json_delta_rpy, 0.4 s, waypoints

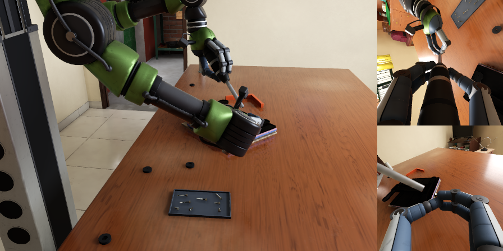R 522 -1 162, 53 78 -34, 79 -60 -15, 0, tips 0 -3 128, 12 4 130, -12 4 130. L 452 79 269, 47 -58 -67, -43 51 -74, 20, tips 0 20 144, 12 -16 146, -12 -17 146. Base. Camera 378 -781 511, -2 90 -42, 100 2 -2

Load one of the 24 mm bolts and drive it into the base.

{"right": {"position": {"x": 0.0, "y": 0.0, "z": 0.1}, "thumb": {"thumb_x": 0.0, "thumb_y": 1.3, "thumb_z": -0.6}, "index": {"index_x": 0.0, "index_y": -0.6, "index_z": -1.0}, "middle": {"middle_x": 0.0, "middle_y": -2.6, "middle_z": -1.2}}, "left": {"position": {"x": 6.2, "y": -6.1, "z": -12.5}, "grip": 0.04, "thumb": {"thumb_x": 0.0, "thumb_y": -31.0, "thumb_z": -16.9}, "index": {"index_x": 0.0, "index_y": 22.0, "index_z": -10.0}, "middle": {"middle_x": 0.0, "middle_y": 24.2, "middle_z": -10.9}}, "base": {"forward": 0.0, "left": -0.1, "turn_left": 0.0}}
